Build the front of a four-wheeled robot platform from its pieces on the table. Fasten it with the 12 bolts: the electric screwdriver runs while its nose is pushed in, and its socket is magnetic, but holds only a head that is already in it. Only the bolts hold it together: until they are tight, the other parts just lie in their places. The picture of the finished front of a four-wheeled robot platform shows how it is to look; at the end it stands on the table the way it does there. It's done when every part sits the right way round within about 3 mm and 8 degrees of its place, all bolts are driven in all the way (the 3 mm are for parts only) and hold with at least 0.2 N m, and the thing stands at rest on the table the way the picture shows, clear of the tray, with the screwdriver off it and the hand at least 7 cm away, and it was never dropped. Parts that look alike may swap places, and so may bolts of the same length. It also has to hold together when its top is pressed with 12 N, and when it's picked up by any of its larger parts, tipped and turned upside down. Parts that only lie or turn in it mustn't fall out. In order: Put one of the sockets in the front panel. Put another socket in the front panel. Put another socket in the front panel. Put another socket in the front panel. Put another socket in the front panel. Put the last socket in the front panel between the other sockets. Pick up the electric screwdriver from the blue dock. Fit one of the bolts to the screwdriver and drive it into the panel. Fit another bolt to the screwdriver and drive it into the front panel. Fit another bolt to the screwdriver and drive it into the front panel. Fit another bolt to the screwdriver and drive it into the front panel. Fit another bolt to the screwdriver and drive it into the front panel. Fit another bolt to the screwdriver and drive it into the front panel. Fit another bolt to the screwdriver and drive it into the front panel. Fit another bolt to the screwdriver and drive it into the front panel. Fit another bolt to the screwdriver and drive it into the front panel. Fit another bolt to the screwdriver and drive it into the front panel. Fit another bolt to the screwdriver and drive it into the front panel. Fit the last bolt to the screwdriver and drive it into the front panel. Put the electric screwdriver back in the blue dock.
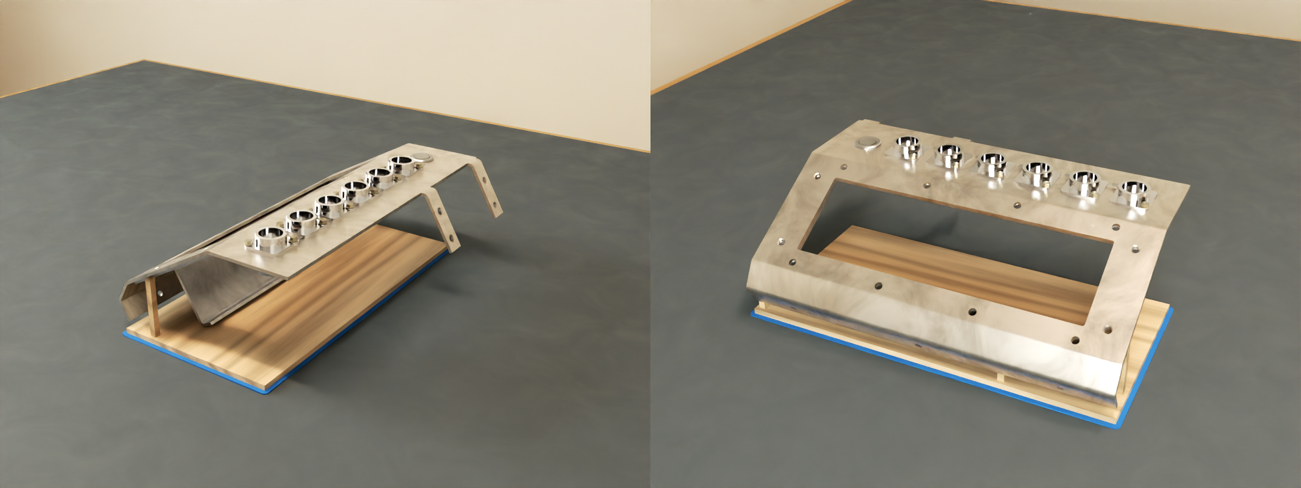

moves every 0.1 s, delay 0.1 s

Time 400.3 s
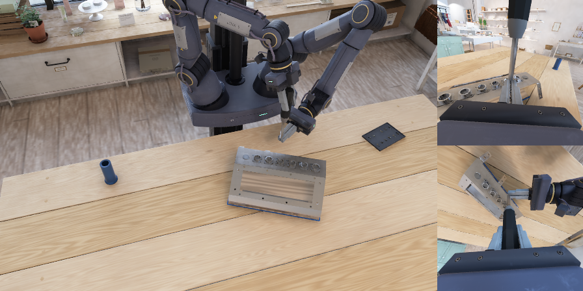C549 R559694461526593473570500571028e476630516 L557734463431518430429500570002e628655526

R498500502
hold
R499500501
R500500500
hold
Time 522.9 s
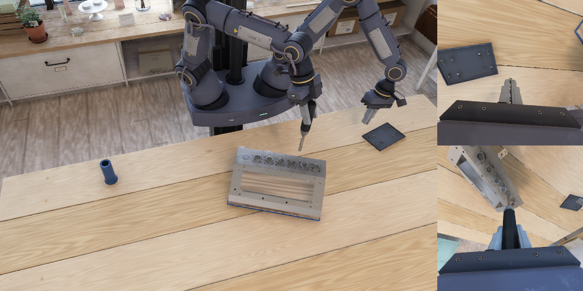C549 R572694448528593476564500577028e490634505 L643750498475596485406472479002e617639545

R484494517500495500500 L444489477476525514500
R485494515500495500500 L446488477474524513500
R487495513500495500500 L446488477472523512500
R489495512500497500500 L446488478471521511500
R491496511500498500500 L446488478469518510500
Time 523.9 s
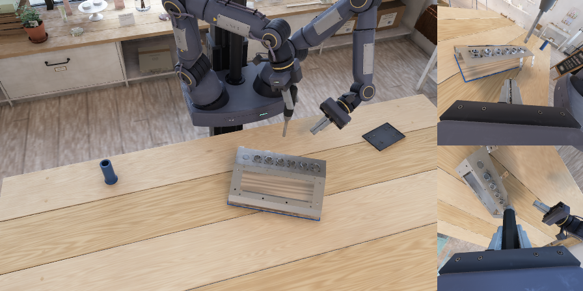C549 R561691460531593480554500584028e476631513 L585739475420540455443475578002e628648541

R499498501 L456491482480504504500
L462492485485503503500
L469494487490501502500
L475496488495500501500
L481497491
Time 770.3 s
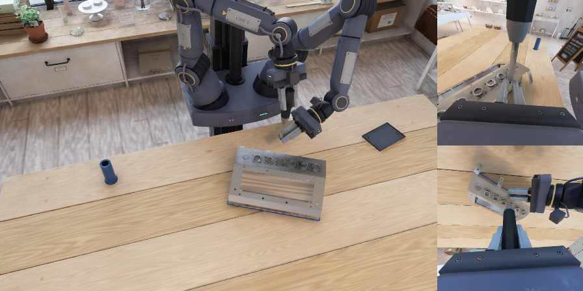C549 R558694461514593466592501540028e482630518 L558734463417539460456499590007e618646528

hold
hold
hold
hold
L504499503
R499498501 L511500506
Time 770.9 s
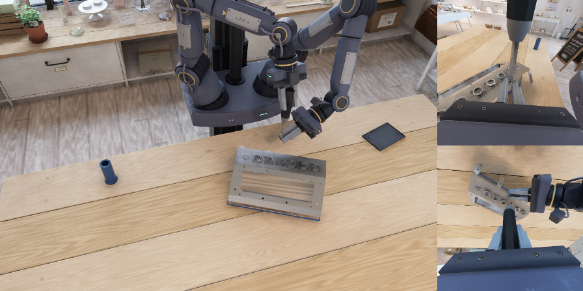C549 R558694461514593466592501540028e482630518 L558734463417539460456499590007e618646528

R499497500 L522502511502500496500
R499496499 L533504515505500491500
R497496497500499500500 L541506518509500485500
R495498494500498500500 L548510520513499479500
R494501490500497500500 L551512521515498475500
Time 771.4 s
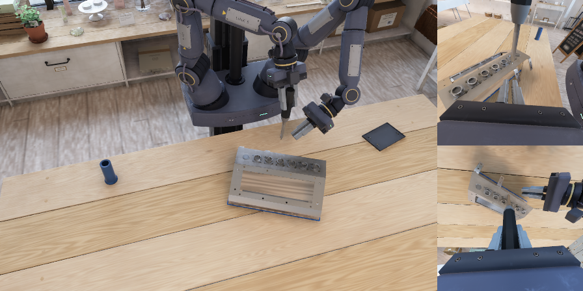C549 R558693460515593466591501540028e481630518 L572736469423552463456498590007e617642536

R493502487500495500500 L554512521516498473500
R492503486500494500500 L555512521516498473500
R491504484500492500500 L557513520516497472500
R491505484500492500500 L556514520515497474500
R492506484500493499500 L554514519513497478500
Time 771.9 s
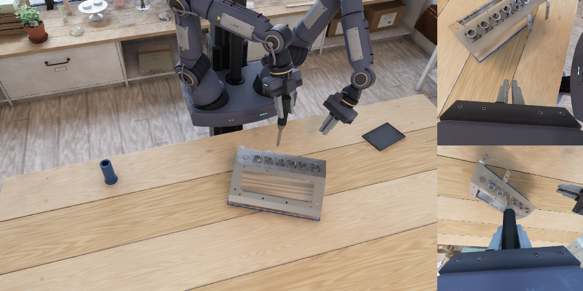C549 R554695452518593468587501549028e480630515 L602743479459589480450497587007e609635544

R493507487499494500500 L554514520511497481500
R493508490500495500500 L553514520509497483500
R495509493500496500500 L554513520507497486500
R496509495 L552513519505497490500
R498509497500499500500 L550513518504497493500
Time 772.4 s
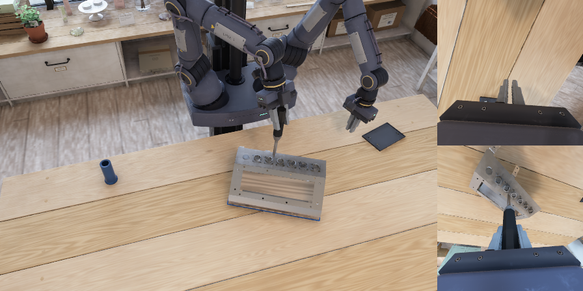C549 R551700445522593470581500559028e478631511 L631750489491600496444499583007e608636539

R498508499 L547515518503498495500
R499506501 L540516515501498497500
R499504501 L534518514
R499502501 L524519510500499499500
L515520507
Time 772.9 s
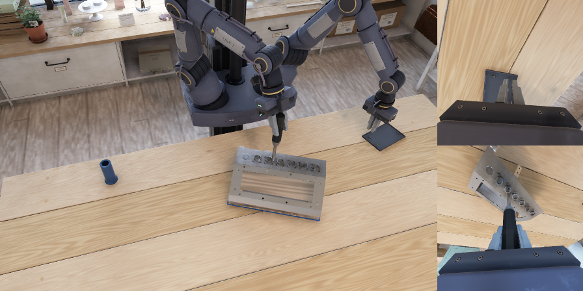C549 R551705444522593470580500559028e479632510 L655759497499600500441499581007e616643532

L507518504
L502514502
L499508500
L499503501
hold
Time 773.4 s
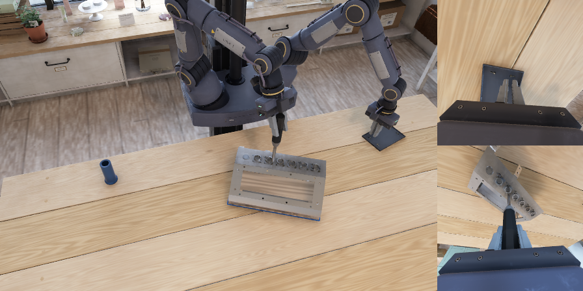C549 R551705444522593470581500559028e479632510 L659768498499600500441499580007e620648528

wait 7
L499499500
hold
hold
hold
hold
hold
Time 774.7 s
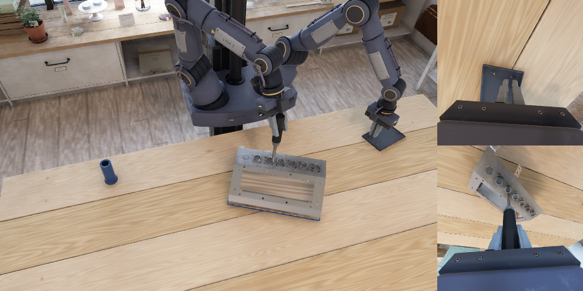C549 R551705444522593470581500559028e479632510 L659768498500600500441500580007e621648528

hold
hold
hold
hold
hold
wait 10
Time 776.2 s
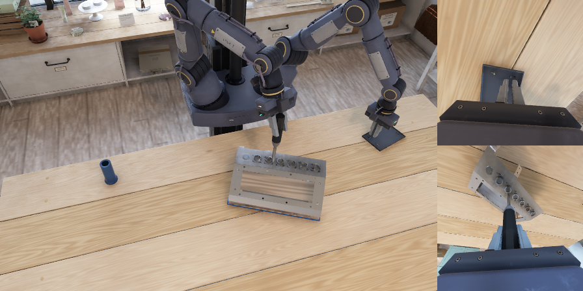C549 R551705444522593470581500559028e479632510 L659768498500600500441500580007e621648528

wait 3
R498500501
R498501501
R498502500
R498502501
R498502501
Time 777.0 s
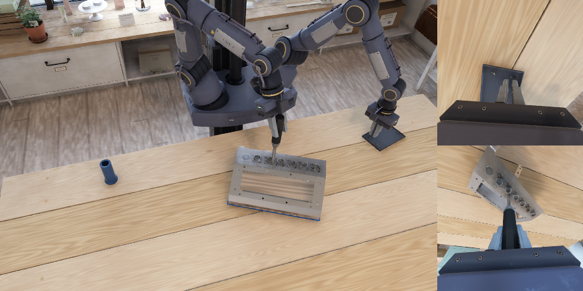C549 R550706444522593470581500559028e479632510 L659768498500600500441500580007e621648528

R498501502
R498501501
R499501501
R499501500
R499501500
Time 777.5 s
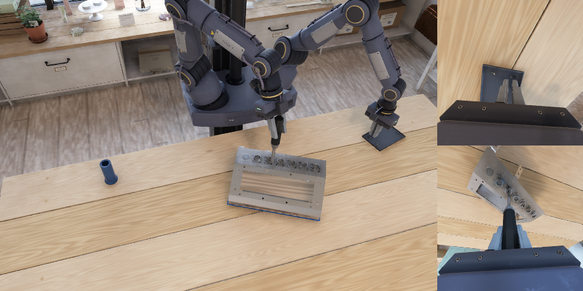C549 R550708444522593470581500559028e479632510 L659768498500600500441500580007e621648528

R499501500
R499499501
hold
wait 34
L498500500500502500500
R500499501 L497502499500506500500
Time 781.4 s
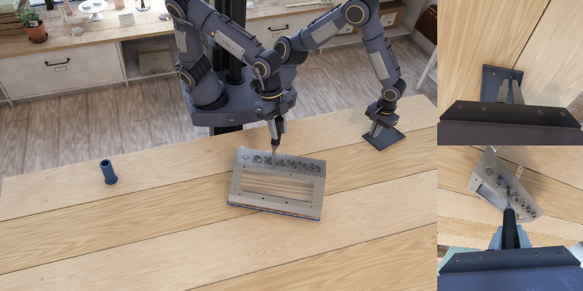C549 R550708444522593470581500559028e479632510 L659768498500600500441500581007e621648528

L496504498500509500500
R500499502 L497503498500509500500
R500499502 L497503499500506500500
L498502500
R500499501 L499502501
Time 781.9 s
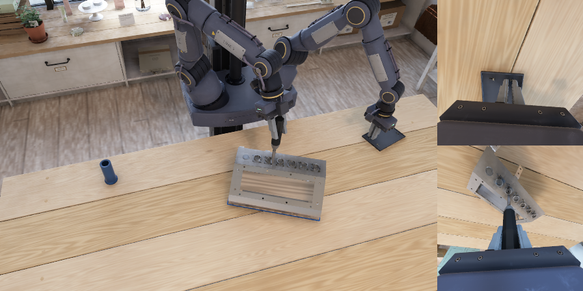C549 R550708444522593470581501559028e479632510 L658770497499600500451499587007e621649527

L499502500
R499500501 L499502500
R498502501
R498504500
R499505500 L499500501
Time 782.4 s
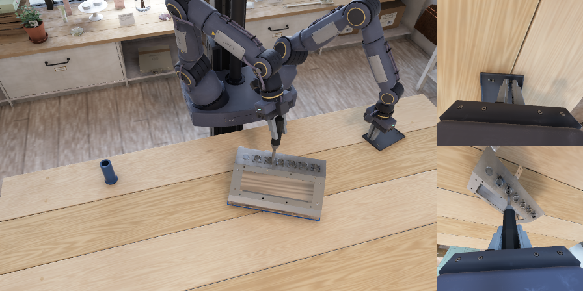C549 R550708444522593470581500559028e479632510 L658771497499600500451499587007e622650526

R499506500 L499500501500500500493
R499506501
hold
R499505501
hold
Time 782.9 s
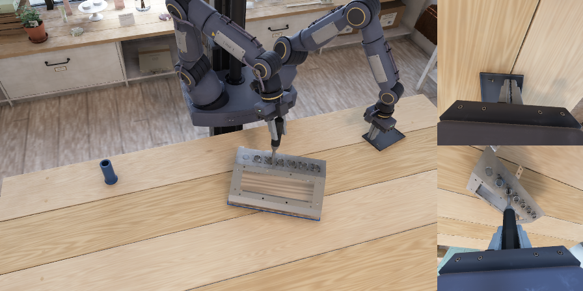C549 R550709444522593470581500559028e480632509 L658771497499600500451499587002e622650526

hold
R499505501
hold
R499505501 L500500501
L500498501
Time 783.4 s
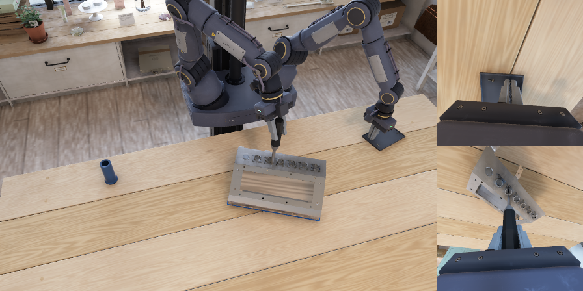C549 R550709444522593470581500559028e480632509 L658771497499600500451499587002e622650526

L500497501
R498505501 L500497500
L501497500
R499505501 L502498501
L503499501
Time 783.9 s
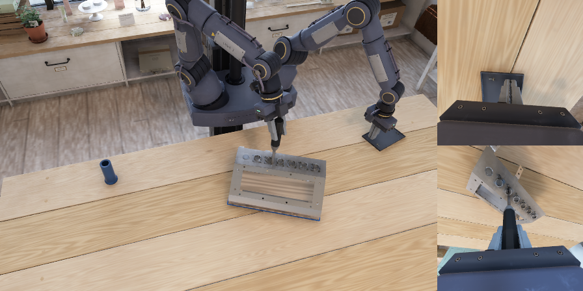C549 R550710444522593470581500559028e480632509 L658770497499600500451499587002e622649527

R499505501 L502501500
L501501500
L500501500
R499505501
hold
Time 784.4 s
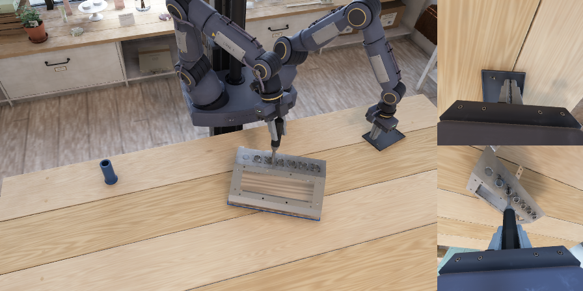C549 R550710444522593470581500559028e480632509 L659771497499600500451499587002e622650526

L499499501500500500514
L499499501500500500507
hold
hold
hold
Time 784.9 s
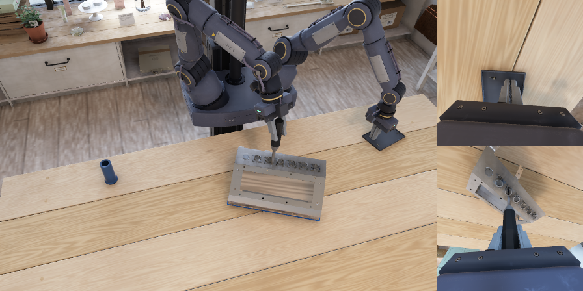C549 R550710444522593470581500559028e480632509 L659771497499600500451499587006e622650526

hold
hold
R499505501
hold
L499500500
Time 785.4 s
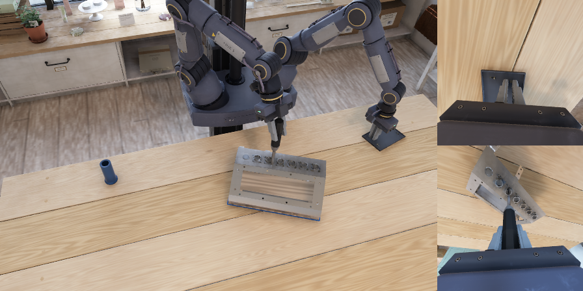C549 R550710444522593470580500560028e480632509 L659771497499600500451499587008e622650526

L499498500
R499505501 L499496500
L499494501
L499492501
L499492501500497499503
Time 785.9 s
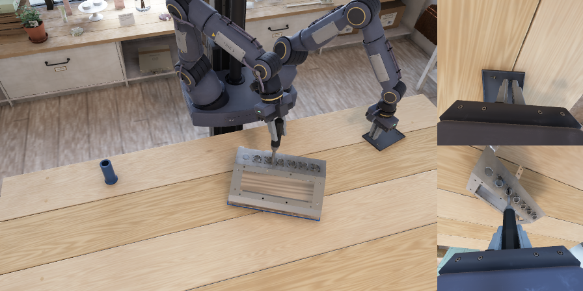C549 R550710444522593470580500559028e480632509 L659769497499600500451499587008e622649527

L499494501500490499503
L498497501500481500503
L497498502500471500503
L497499503500463500497
L498499502500457500500
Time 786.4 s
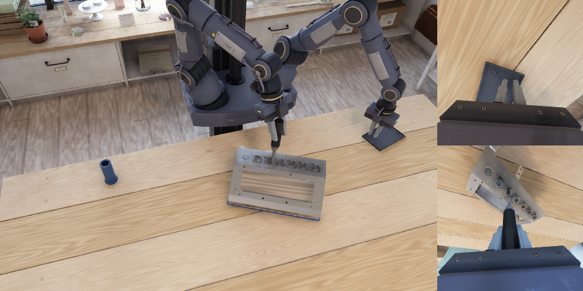C549 R550710444522593470581500559028e480632509 L659767498500600500424500566011e619648526

R499503501 L498500502500454500500
R499499501 L497500502500455500500
R499495501 L496499503500459500500
R499491501 L497499502500463500500
R500485502 L497499502500468500500
